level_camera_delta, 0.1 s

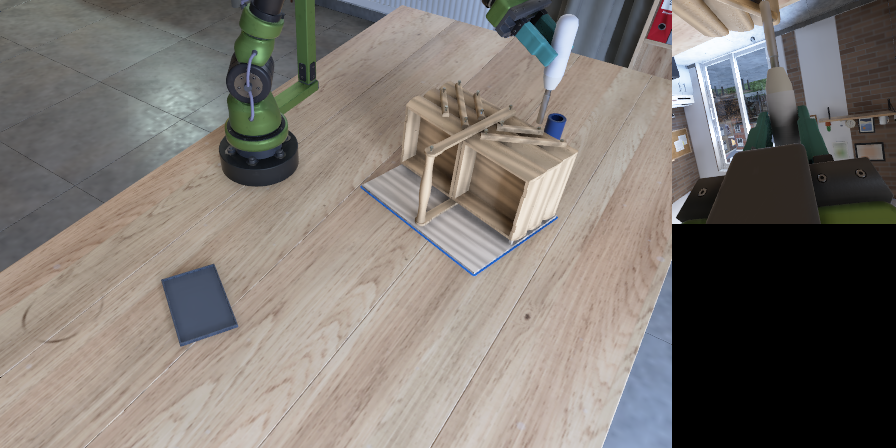R 367 448 884, 57 43 -70, 77 0 64, 33. Camera 1533, 0 69 72, 100 -1 0

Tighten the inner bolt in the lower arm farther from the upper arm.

R475484503500488500467
